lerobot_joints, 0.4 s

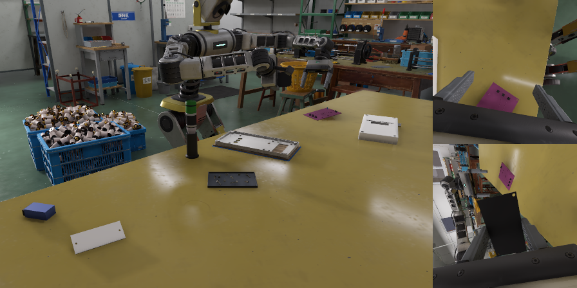R joints 75 59 -72 99 -42 63 13, 436 -119 241, -7 88 -46, 22 -44 -87, 58. L joints 86 60 -85 88 -63 76 -78, 476 239 162, -1 -54 -84, -98 19 -11, 108. Torso joints 351. Base. Camera 955 -1370 490, -50 79 -36, 85 53 0
{"right_j1.pos": 75.3, "right_j2.pos": 59.0, "right_j3.pos": -72.2, "right_j4.pos": 99.5, "right_j5.pos": -41.6, "right_j6.pos": 63.3, "right_j7.pos": 12.7, "right_grip.pos": 53, "left_j1.pos": 85.7, "left_j2.pos": 59.9, "left_j3.pos": -85.3, "left_j4.pos": 88.4, "left_j5.pos": -62.7, "left_j6.pos": 76.5, "left_j7.pos": -77.6, "left_grip.pos": 98, "t1.pos": 351.4, "forward.pos": 0.0, "left.pos": 0.0, "turn_left.pos": 0.0}

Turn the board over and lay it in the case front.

{"right_j1.pos": 77.5, "right_j2.pos": 55.2, "right_j3.pos": -74.0, "right_j4.pos": 92.6, "right_j5.pos": -56.6, "right_j6.pos": 73.2, "right_j7.pos": -8.3, "right_grip.pos": 44, "left_j1.pos": 89.2, "left_j2.pos": 54.5, "left_j3.pos": -96.5, "left_j4.pos": 85.5, "left_j5.pos": -84.6, "left_j6.pos": 76.7, "left_j7.pos": -87.0, "left_grip.pos": 98, "t1.pos": 346.7, "forward.pos": 0.0, "left.pos": 0.0, "turn_left.pos": 0.0}
